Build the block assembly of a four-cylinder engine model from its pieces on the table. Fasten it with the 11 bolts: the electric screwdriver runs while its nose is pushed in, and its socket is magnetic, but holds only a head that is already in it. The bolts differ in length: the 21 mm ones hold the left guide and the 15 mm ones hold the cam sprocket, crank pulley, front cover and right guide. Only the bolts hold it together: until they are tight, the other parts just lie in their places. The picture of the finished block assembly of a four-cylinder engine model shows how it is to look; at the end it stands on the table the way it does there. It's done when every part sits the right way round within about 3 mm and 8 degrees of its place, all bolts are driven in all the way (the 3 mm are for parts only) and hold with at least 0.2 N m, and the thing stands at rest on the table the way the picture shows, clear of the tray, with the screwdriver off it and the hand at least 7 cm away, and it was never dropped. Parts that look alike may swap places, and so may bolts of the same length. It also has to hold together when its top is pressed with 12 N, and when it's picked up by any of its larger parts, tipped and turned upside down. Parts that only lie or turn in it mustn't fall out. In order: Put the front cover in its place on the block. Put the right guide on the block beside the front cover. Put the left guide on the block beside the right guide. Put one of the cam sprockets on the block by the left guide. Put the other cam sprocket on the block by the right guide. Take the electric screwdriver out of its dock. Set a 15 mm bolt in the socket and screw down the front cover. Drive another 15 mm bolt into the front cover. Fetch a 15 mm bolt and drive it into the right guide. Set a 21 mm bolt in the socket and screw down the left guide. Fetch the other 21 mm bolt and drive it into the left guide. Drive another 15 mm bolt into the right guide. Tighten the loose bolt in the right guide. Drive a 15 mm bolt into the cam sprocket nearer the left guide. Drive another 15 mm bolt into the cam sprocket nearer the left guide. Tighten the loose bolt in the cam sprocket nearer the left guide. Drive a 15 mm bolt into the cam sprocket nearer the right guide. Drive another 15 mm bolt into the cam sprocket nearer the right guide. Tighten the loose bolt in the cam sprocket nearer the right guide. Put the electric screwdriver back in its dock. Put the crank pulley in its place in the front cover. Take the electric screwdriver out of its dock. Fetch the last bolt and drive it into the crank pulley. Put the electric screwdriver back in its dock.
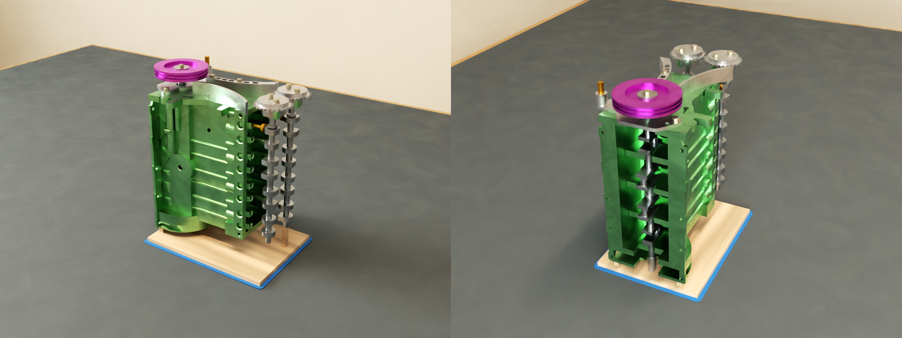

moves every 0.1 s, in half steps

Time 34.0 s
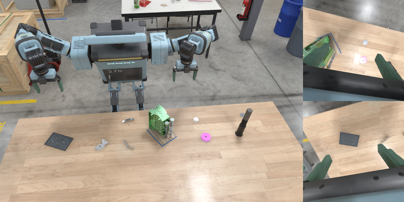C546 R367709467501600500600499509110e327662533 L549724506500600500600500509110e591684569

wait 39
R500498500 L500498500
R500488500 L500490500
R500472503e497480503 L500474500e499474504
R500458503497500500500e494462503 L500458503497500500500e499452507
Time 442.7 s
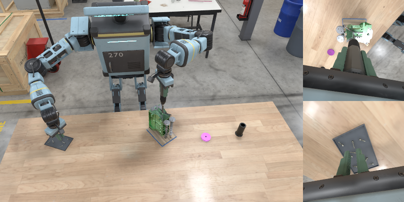C546 R363787447500600500450500413015e332706512 L516710463501600500458500591031e570664517

hold
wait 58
R500502500500500500496
R500506500 L497500500
R501514501 L499502499
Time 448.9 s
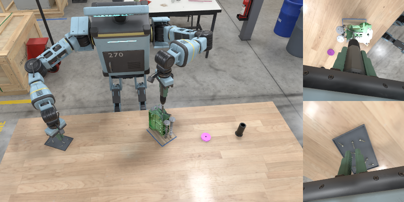C546 R363788447500600500450500413011e332706512 L516710463501600500458500591031e570664517

R499526501 L499506499
R499534501 L499508499
R500536500 L499510499
R501532501 L500508500
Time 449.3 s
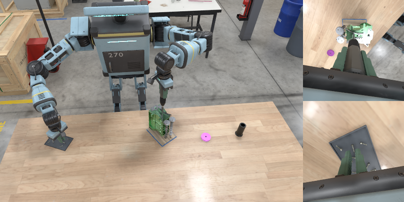C546 R363794447500600500450500413011e334709511 L516712462501600500458500591031e570665516

R501526501 L500504500
R499518499 L500500500
R500512500
R500506500
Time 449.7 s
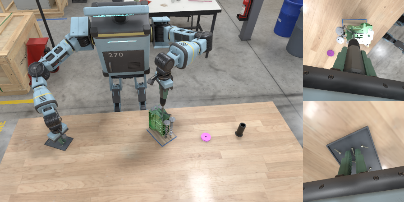C546 R363799447500600500450500413011e335711511 L516713462501600500458500591031e570665516

R501502499
hold
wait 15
R500502500500500500489
L500500500
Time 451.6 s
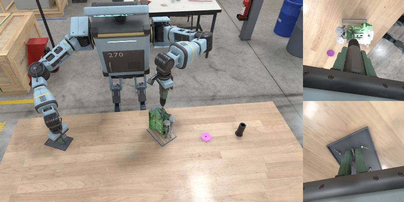C546 R363799447500600500450500413005e335711511 L516713462501600500458500591031e570665516

L499504501
L499508501
L499510501
L501510501
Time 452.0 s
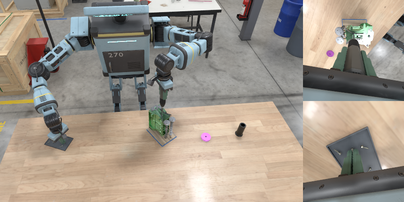C546 R363799447500600500450500413002e335711511 L516715462501600500458500591031e570666516

L501508501
L501512499
L501512499
L503510500
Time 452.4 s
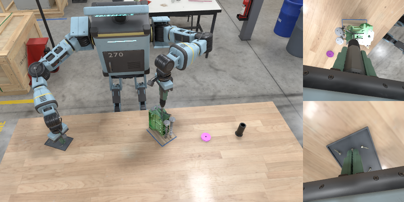C546 R363799447500600500450500413002e336711511 L516716462500600500458500591031e570667516

hold
hold
hold
L500508500
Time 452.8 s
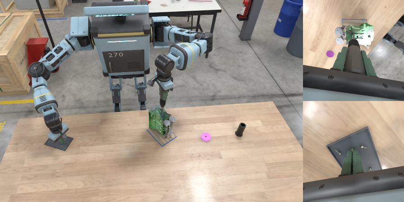C546 R363799447500600500450500413002e336711511 L516716462500600500458500591031e571667516

hold
hold
L501510499
hold
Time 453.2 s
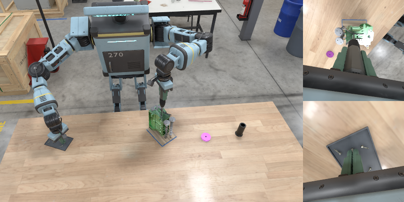C546 R363799447500600500450500413002e335711511 L515716463500600500458500591031e571667516

L504508498
hold
hold
hold
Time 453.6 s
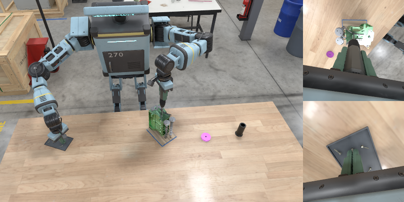C546 R363799447500600500450500413002e335711511 L516716462500600500458500591031e571667516

hold
hold
hold
hold
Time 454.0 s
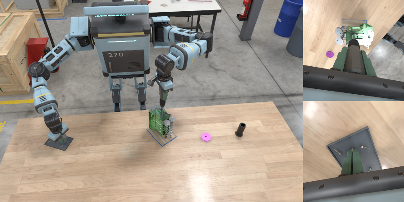C546 R363799447500600500450500413002e335711511 L516716462500600500458500591031e571667516

hold
hold
hold
hold
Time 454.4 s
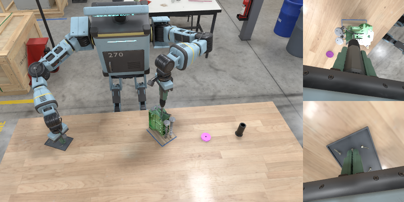C546 R363799447500600500450500413002e335711511 L516716462500600500458500591031e571667516

hold
hold
hold
R500498500
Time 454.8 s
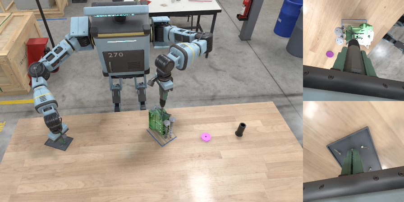C546 R363799447500600500450500413002e335711511 L516716462500600500458500591031e571667516

R500490500
R503476500499498499500
R514462502498498496500
R533454506498496490500
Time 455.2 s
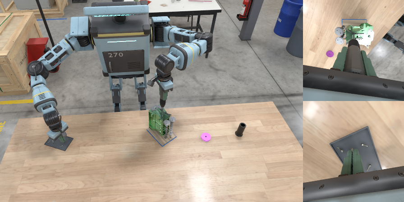C546 R364795447501600499451500413002e333709512 L516716462500600500458500591031e571667516

R557452509495494485500e485476508
R576452515494492480500
R588456519493490475500
R596458520493488472500
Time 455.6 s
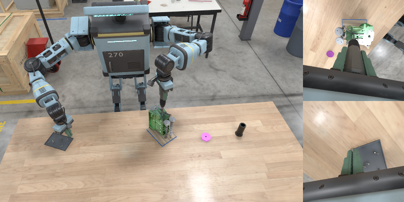C546 R379784450515599495457502410002e330705514 L516716462500600500458500591031e571667516

R598458520493488472500
R596456518492488473500
R594454519492488473500
R593452518492488473500
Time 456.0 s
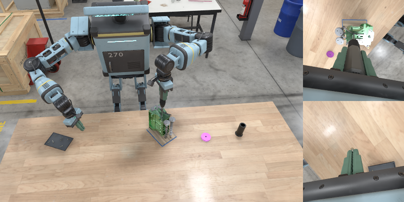C546 R400774455535593491466504406002e330706515 L516716462500600500458500591031e571667516

R593452518493488472500
R593452518493488472500e507500490
R593452518492490473500
R594452519492490473500
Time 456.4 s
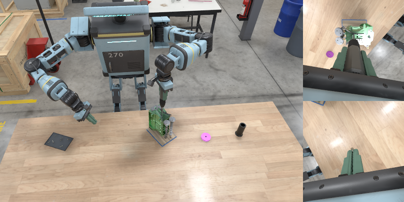C546 R420764459553584490474505403002e332706512 L516716462500600500458500591031e571667516

R597452519492488471500
R596454520493488472500
R597452522492488473500
R593454520491488475500
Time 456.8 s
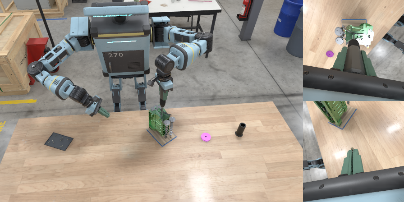C546 R440753463570571491484503401002e337710509 L516716462500600500458500591031e571667516

R583460517492490476500e530512479
R567468513494492480500
R546478510497494486500
R526488507
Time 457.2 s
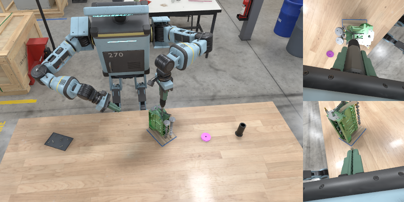C546 R455746466580559493491500400002e342712505 L516716462500600500458500591031e571667516

R509494502500500497500
hold
hold
hold
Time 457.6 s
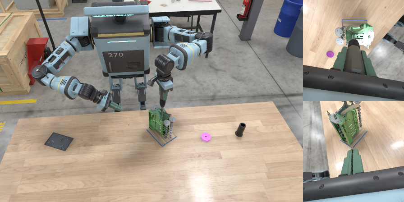C546 R456745467581558493491500400002e343712505 L516716462500600500458500591031e571667516

hold
hold
hold
hold
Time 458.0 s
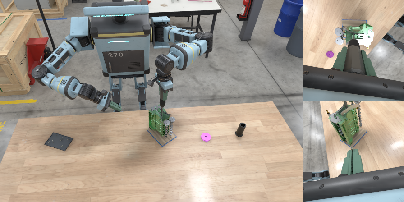C546 R456745467581558493491501400002e343712505 L516716462500600500458500591031e571667516

hold
hold
hold
hold
